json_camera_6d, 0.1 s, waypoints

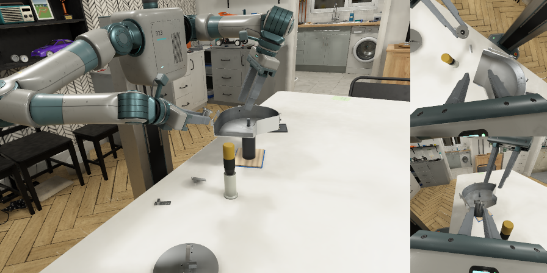R -9 -57 865, 63 5 77, 68 43 -59, 24. L 132 -113 907, -30 83 48, -18 -54 82, 53. Base. Camera 563, -8 -91 -42
{"right": {"position": [-0.009, -0.057, 0.865], "rotation": [0.360, -0.901, -0.241, 0.684, 0.430, -0.589], "gripper": 0.024}, "left": {"position": [0.132, -0.113, 0.907], "rotation": [-0.936, -0.157, -0.314, -0.185, -0.541, 0.821], "gripper": 0.053}, "base": [0.000, 0.000, 0.000]}

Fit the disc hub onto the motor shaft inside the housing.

{"right": {"position": [0.016, -0.091, 0.877], "rotation": [0.535, -0.639, -0.553, 0.539, 0.762, -0.358], "gripper": 0.014}, "left": {"position": [0.077, -0.136, 0.855], "rotation": [-0.798, -0.495, -0.344, 0.009, -0.580, 0.814], "gripper": 0.053}, "base": [0.000, 0.000, -0.001]}
